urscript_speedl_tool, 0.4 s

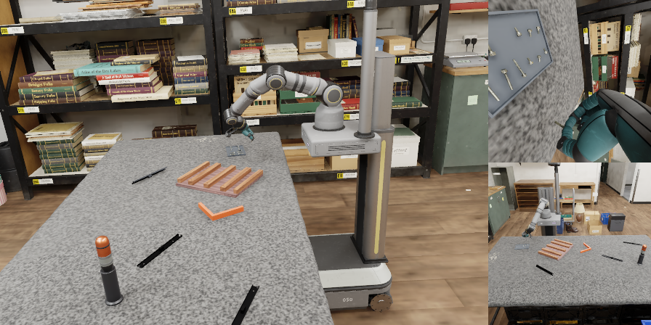R 13 673 2054, 61 79 -3, 4 1 100, 0, tips 15 34 90, 16 44 91, 5 36 58. Base. Camera 743, -2 36 93, 100 6 0

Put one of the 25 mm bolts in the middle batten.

speedl(in_tool([-0.043, -0.010, 0.036, -0.10, -0.36, -0.06]), a=5)
rq_move(255)
set_thumb([0.002, -0.001, 0.002])
set_index([0.000, 0.000, 0.000])
set_middle([0.000, 0.000, 0.000])
set_base([0.000, 0.000, 0.000])
